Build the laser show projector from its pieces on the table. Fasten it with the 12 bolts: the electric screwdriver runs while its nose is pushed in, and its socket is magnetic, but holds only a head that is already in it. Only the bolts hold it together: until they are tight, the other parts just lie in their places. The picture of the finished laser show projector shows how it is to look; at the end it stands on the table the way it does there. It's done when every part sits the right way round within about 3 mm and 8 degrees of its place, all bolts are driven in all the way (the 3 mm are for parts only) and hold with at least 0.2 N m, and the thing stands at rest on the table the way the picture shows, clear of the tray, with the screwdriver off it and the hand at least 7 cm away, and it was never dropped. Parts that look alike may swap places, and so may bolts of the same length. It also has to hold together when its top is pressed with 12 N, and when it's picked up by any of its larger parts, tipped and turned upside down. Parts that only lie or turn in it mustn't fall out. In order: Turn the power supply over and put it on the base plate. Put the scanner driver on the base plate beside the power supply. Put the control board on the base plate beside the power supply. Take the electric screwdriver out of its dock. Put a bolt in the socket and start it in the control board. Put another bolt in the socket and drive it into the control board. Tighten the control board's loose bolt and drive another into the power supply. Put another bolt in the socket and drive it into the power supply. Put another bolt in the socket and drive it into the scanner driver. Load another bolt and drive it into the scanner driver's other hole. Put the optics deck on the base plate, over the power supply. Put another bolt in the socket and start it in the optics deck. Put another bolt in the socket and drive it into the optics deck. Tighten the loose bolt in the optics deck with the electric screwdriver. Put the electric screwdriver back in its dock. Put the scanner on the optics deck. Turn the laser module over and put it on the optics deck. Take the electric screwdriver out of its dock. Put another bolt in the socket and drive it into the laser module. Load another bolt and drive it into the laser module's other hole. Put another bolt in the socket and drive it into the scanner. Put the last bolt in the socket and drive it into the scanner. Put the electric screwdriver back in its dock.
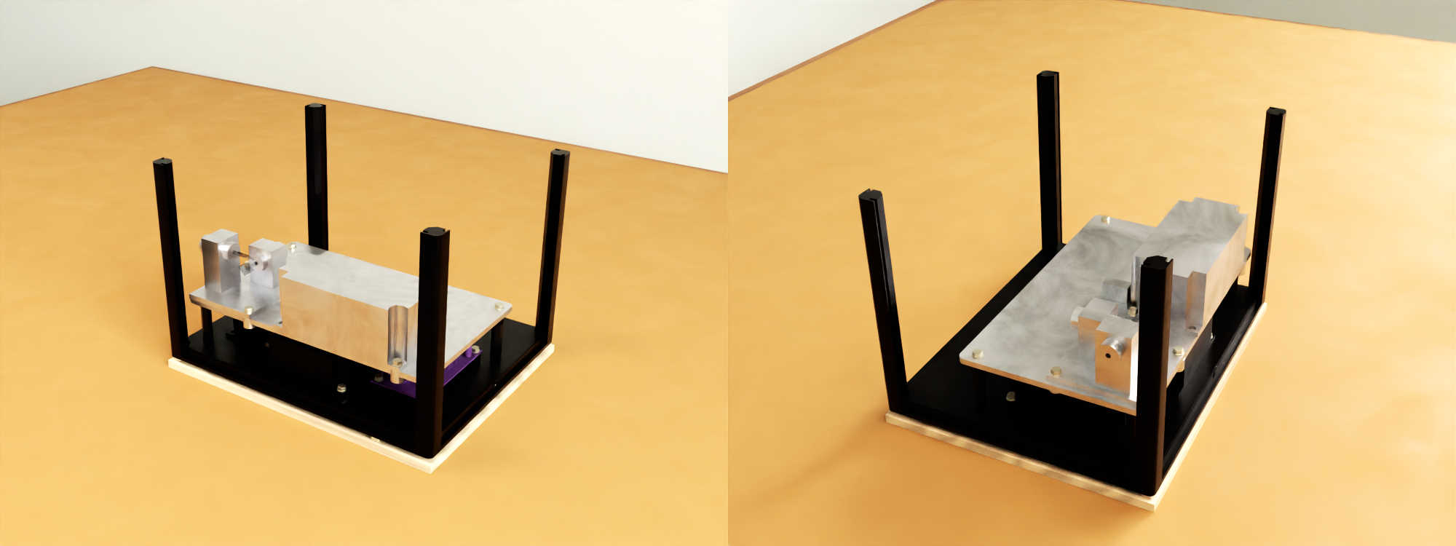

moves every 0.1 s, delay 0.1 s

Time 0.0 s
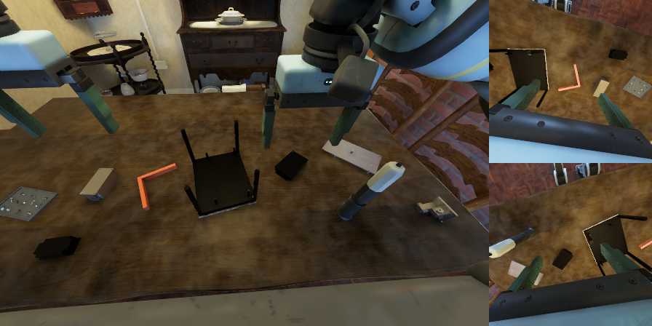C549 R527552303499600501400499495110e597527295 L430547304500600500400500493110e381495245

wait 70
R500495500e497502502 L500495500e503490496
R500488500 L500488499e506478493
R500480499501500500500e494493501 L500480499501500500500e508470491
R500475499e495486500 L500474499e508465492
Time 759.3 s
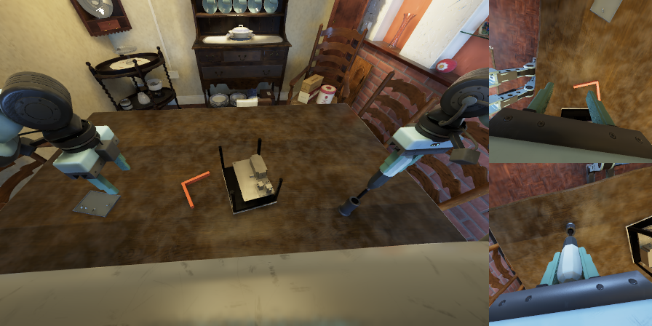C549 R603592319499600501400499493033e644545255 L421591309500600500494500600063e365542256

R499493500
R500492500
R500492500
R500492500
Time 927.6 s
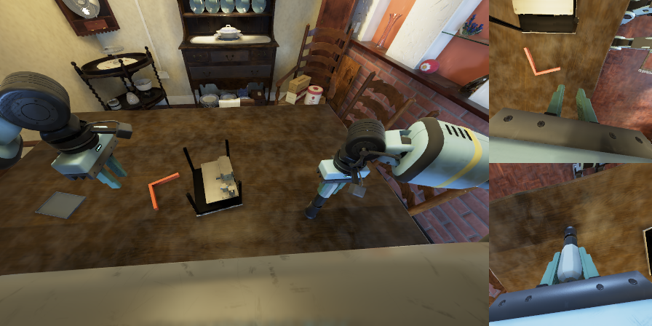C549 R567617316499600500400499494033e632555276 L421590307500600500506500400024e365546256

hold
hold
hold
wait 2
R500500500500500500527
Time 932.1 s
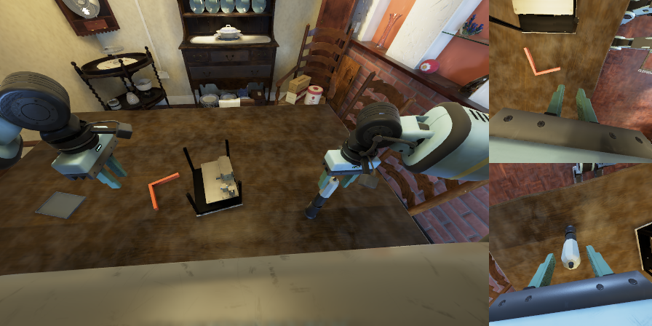C549 R567605315498600500400498494060e633552276 L421590307500600500506500400024e365546256

R502463499
R505464496
R507469494
R507475494e503488495
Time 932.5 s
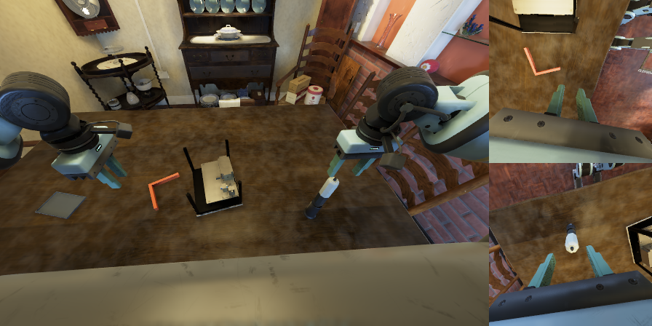C549 R568589314498600500400498494060e634546275 L421590307500600499506499400024e365546256

R506483496
R505489497
R503494498
hold
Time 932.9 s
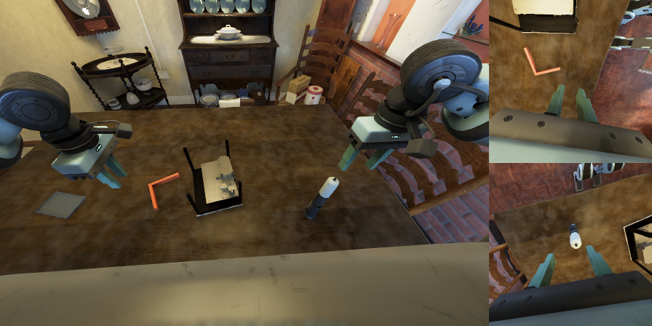C549 R571581312498600500400498494060e635543273 L421590307500600500506499400024e365546256

hold
hold
hold
hold
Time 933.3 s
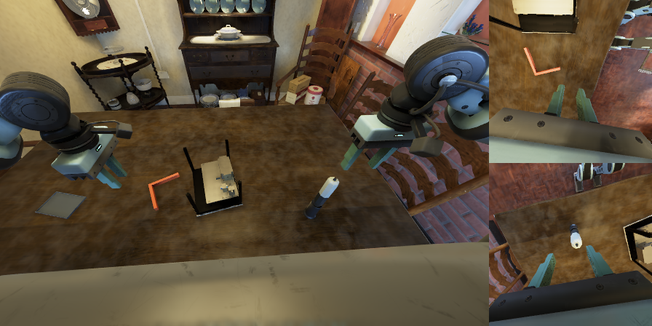C549 R571580312498600500400498494060e635543273 L421590307500600499506499400024e365546256

hold
hold
hold
hold
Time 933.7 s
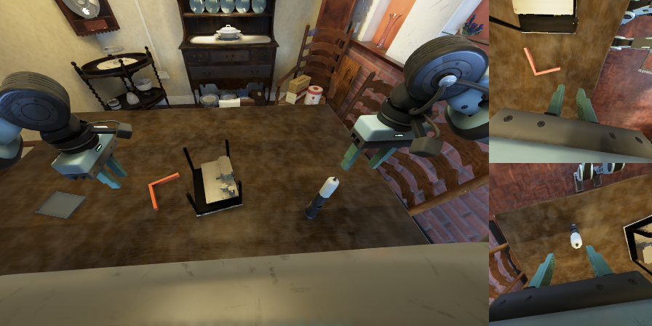C549 R571580312498600500400498494060e635543273 L421590307500600500506500400024e365546256

done
